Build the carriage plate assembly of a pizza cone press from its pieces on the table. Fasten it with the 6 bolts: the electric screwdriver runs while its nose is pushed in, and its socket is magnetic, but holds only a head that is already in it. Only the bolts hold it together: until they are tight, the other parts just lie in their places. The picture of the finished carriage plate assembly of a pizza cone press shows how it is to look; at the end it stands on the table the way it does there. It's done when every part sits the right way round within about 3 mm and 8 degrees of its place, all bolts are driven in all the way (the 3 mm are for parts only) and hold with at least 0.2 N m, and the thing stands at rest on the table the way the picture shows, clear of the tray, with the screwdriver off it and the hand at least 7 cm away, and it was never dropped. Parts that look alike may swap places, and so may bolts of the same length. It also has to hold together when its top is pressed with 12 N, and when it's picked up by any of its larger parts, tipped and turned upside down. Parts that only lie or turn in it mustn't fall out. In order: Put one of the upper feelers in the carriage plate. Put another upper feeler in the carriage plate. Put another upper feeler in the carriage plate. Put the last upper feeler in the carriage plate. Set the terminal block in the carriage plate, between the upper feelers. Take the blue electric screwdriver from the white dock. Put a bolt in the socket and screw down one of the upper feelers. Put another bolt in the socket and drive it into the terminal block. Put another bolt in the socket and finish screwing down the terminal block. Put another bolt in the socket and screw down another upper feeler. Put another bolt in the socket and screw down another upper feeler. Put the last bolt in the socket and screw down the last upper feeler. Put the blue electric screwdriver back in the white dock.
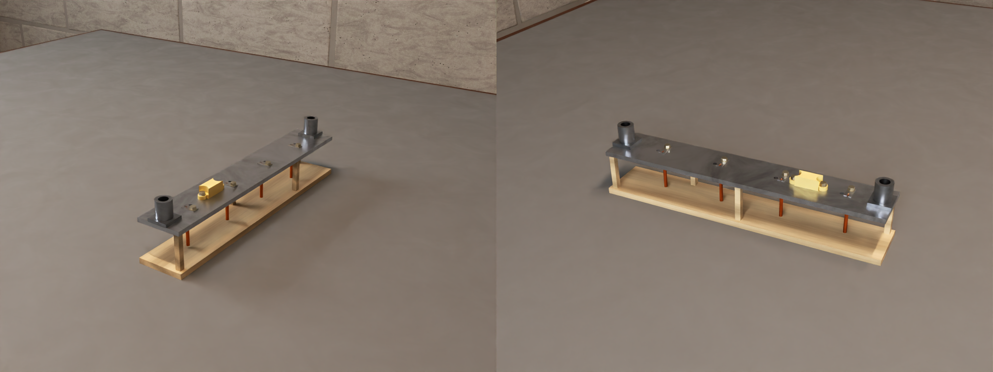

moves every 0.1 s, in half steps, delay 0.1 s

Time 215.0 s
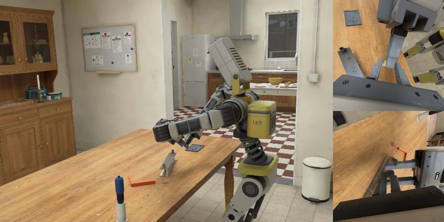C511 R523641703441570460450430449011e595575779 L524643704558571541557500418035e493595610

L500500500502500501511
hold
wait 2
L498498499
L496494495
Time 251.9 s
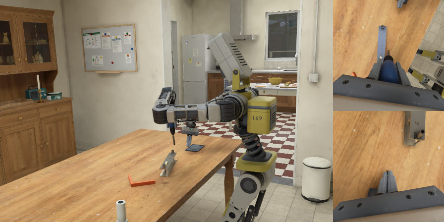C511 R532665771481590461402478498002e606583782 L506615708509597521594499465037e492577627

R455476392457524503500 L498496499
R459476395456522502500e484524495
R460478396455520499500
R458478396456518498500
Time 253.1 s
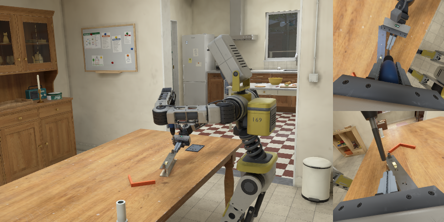C511 R510654717460541418410499544002e596602775 L506615708509597521594499465037e492578627

hold
hold
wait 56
L502506501
L502520504
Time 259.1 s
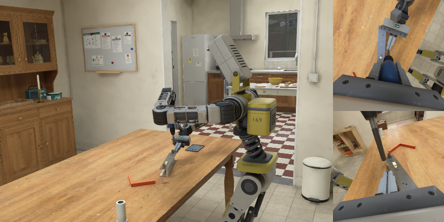C511 R510654717460541418410500544002e596602775 L506615708509597521594499465037e492578627

L504528505
L502526504
L502518504
R500498500 L502512504
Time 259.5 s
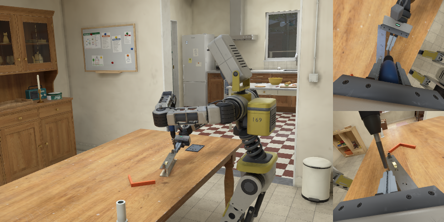C511 R510654717460541418410500544002e596602775 L506621709509597521594499465037e492581628

L501508503
L501508503
L501510503
L502512504
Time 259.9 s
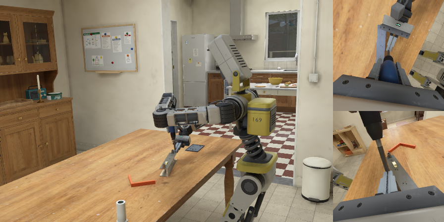C511 R510655717460542418410500544002e596602775 L506623710509597521594499465037e493582628

L503512502
hold
hold
hold
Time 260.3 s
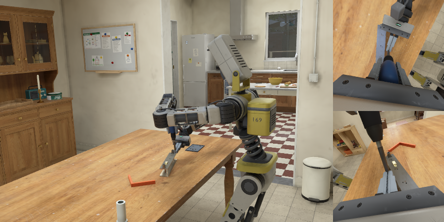C511 R510655717460542418410500544002e596602775 L507624710509597521594499465037e493582628

L502504501
L503500499
L501496498
L501496498
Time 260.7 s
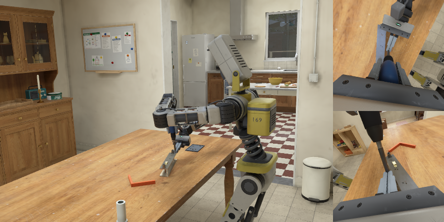C511 R510655717460542418410500544001e596602775 L507623710509597521594499465037e493582628

hold
L502498501
hold
hold
hold
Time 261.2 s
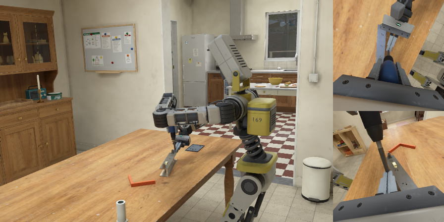C511 R510654717460541418410499543001e596602775 L507623710508597521594499465037e493582628

hold
hold
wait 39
R500500500500500500514
R500500500500500500509
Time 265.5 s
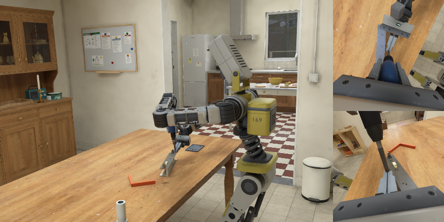C511 R510654717460541418410499544001e596602775 L507623710508597521594499465037e493582628

hold
hold
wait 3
R502498501 L500496500
R504496505 L499494497
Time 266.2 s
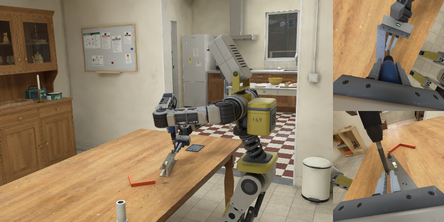C511 R510654717460541418410499543010e596602775 L507623710509597521594499465037e493582628

R510492518 L495490492497500501500
R514488533503500499500 L491488485496500502500
R521490552512498500500e521466519 L481492466491500503500
R531496570523496498500 L470502447484500506500
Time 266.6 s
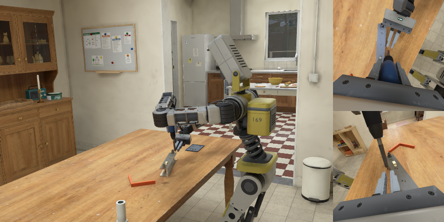C511 R511653721460542418410499544010e598600776 L506622708508598520594499465037e492581627

R539504587531494496500 L464520438479500510500
R543514599541492496500 L462534437479500510500
R546520606548488493500 L469538449483500508500
R547522607549486491500 L478536464490500505500
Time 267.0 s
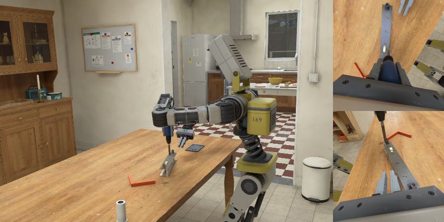C511 R519653739464560428408492539010e604590781 L498626696502600506594500465037e492580622

R551522609550486489500e515454510 L490528482493500503500
R553522610550484489500 L496516495
R551518609548484488500 L500506500
R552520607548484485500 L502502501
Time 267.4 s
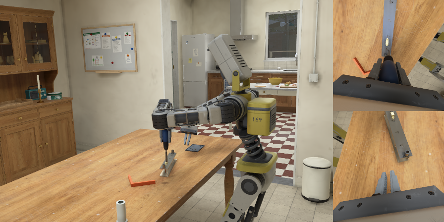C511 R530658762476584452404487524010e608581783 L495632691500600500594500465037e491582619

R552518607546482484500
R551516609546480484500e500476500
R543520599540484486500 Le500498500
R534530579533486486500e489496498 L500498500
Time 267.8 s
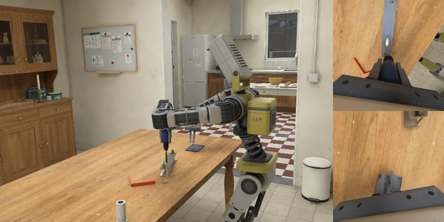C511 R542661786491598482401492508010e610576784 L495632691500600500594500465037e492581619

R526538552524490489500
R514534530515494495500
R510534511
R502526504
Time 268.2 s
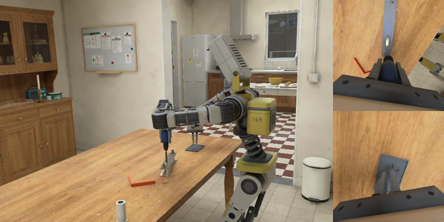C511 R548668798499600499400499499010e608577783 L495632691500600501594500465037e491582620

R499514502
hold
hold
R501500498501500498500
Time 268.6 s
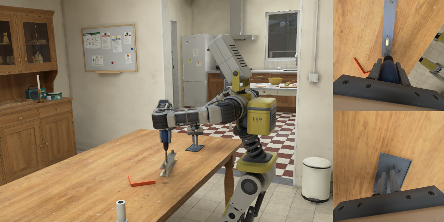C511 R548672799499600500400499499010e607579783 L495632691500600501594501465037e491582620

hold
hold
hold
hold
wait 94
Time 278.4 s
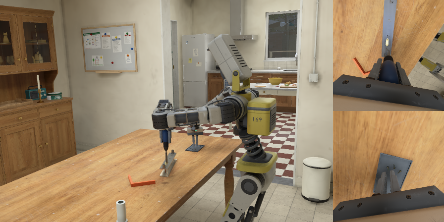C511 R548672799500600500400500499010e607579783 L495632691500600501594500465037e492582620

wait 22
R500500500500500500503
R500506500 L498504499
R500510500500498500495 L497510498
R500516500 L498512499
R498522499499498502500 L500508500
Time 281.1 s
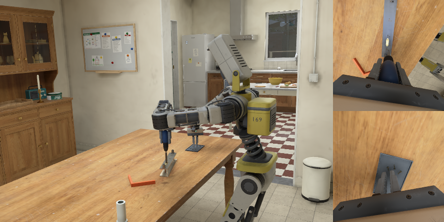C511 R548673799500600500400500499010e606579783 L495633691500600501594501465037e492583619

R498522499 L500504500
R501518498500498500500
R500512500
R500508500 L501498498
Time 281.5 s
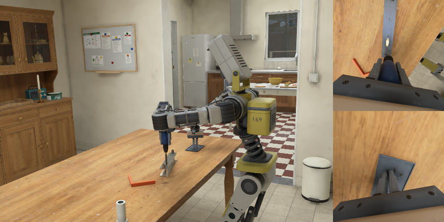C511 R548677799499600500400499497007e605582782 L495635691500600500594500465037e492583619

L500498500
R500500500500500500493 L501498503
L499498502
L498500496
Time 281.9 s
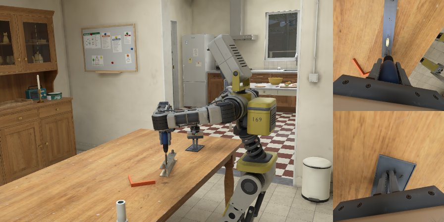C511 R548678799499600500400499497007e605583782 L495635691500600501594501465037e492583619

L499500497
L505498503
L502498504
L496498502
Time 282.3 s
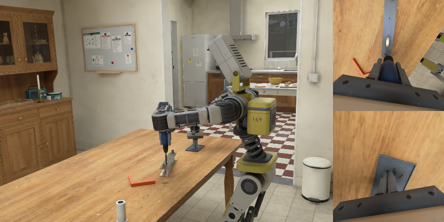C511 R548678799499600500400499497002e605583782 L495635691500600501594500465037e492583619

L497500501
L501502498
L501504498
L498504499
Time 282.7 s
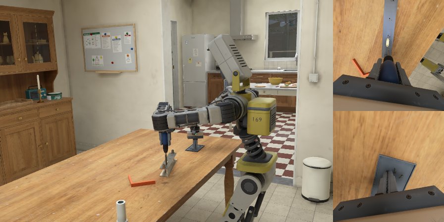C511 R548678799499600500400499497002e605583782 L495636691500600501594500465037e492584619

L501502498
hold
L502498501
L501500503
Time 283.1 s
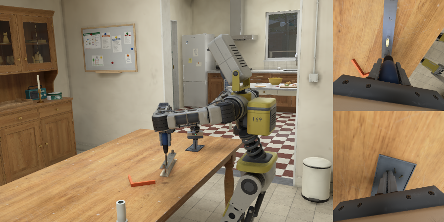C511 R548678799499600500400499497002e605583782 L495637691500600501594501465037e492584619

L500500500
L499500497
L501500498
L504502500
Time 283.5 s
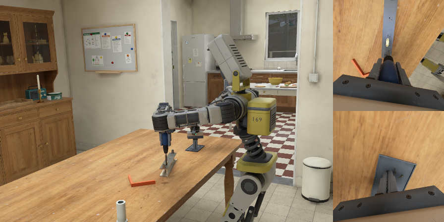C511 R548678799499600500400499497002e605583782 L495637691500600501594501465037e492584619

hold
L500504500
hold
hold
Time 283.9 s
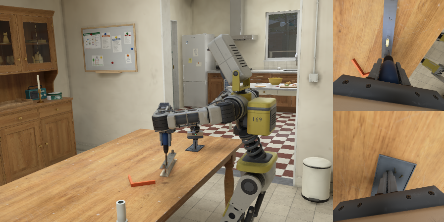C511 R548678799499600500400499497002e605583782 L495637691499600501594501465037e492584619

L500502500500500500500
hold
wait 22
R500498500 L498504499
R500492500 L498508499
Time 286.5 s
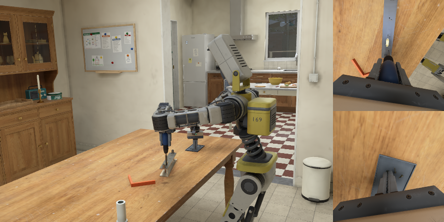C511 R548678799499600500400499497002e605583782 L495637691499600501594501465037e492584619

R497480498 L498510499
R493466493499502502500 L500510500
R488448485495506504500 L500510500
R481434474490510508500
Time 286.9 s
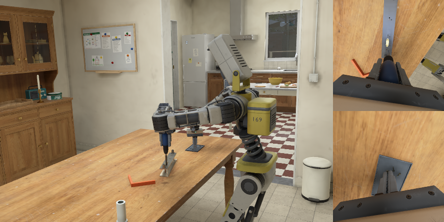C511 R547673798498600499400498498002e606580783 L495637691499600501594501465037e492584619

R471424460485514512500e521464504
R463420450481518514500 L498508499e501502498
R455428440479522517500e518476502 L498510499
R453446429475524517500
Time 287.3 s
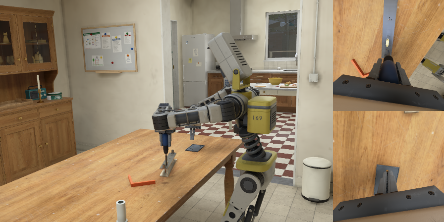C511 R540656788488599489401489510002e611574784 L495638691499600501594501465037e492583619

R447458420471526519500
R442478413465530520500
R437490407461530520500
R433496402459530519500e479522496
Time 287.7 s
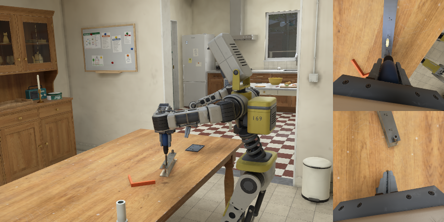C511 R530649773472593474407481531002e612573784 L495638691499600501594501465037e492584619

R433500402459528516500 Le498506499
R436506404457526515500e473536494 L500510500
R440518409457524515500 Le498510499
R439524413458522513500
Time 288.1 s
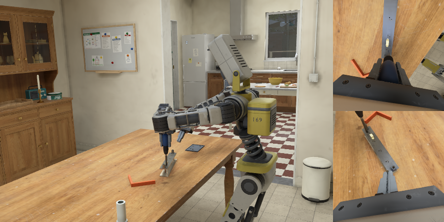C511 R514649750452574453420485558002e607580783 L495638691499600500594501465037e492585619

R448540421462520511500
R458552437468516508500
R469554456477510506500
R480548473485506505500
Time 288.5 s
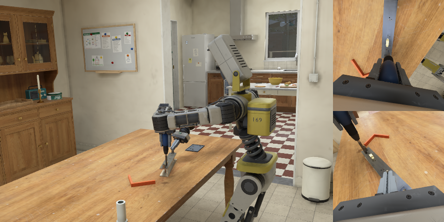C511 R504658734441557443429496570002e601594779 L495638691499600500594501465037e492584619

R490538486492504502500 L500510500
R496526495
R500516500
R499510502
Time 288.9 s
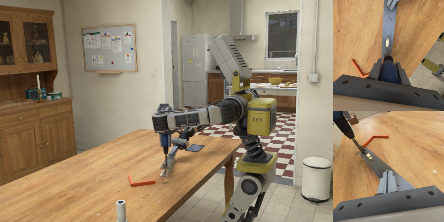C511 R502665731439553441431499572002e599603775 L495638691499600500594501465037e492585619

hold
L498510499
hold
hold
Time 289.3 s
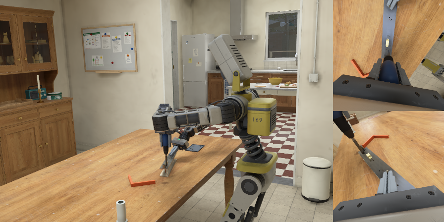C511 R502665732439553441431499572002e599604775 L495638691499600501594501465037e492585619

hold
hold
hold
hold
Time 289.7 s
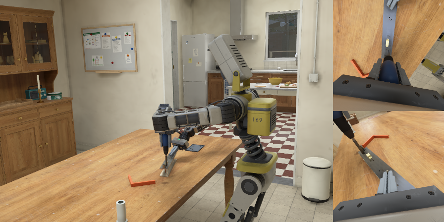C511 R502665732439553441431499572002e599604775 L495638691499600501594501465037e492585619

L500508500
hold
hold
hold
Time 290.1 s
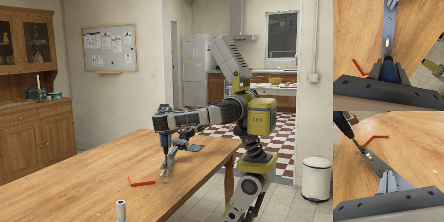C511 R502665732439553441431499572002e599604775 L495638691499600501594501465037e492585619

hold
hold
hold
hold
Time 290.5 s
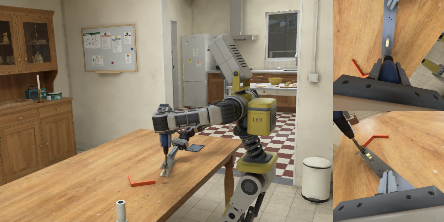C511 R502665732439553441431499572002e599604775 L495638691499600501594501465036e492585619

hold
hold
hold
hold
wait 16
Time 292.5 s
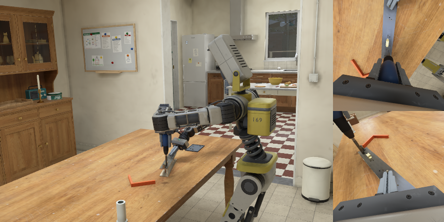C511 R502665732439553441431499572002e599604775 L495638691499600501594501465036e492585619

hold
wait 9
L500504500
L500496500
L500484500
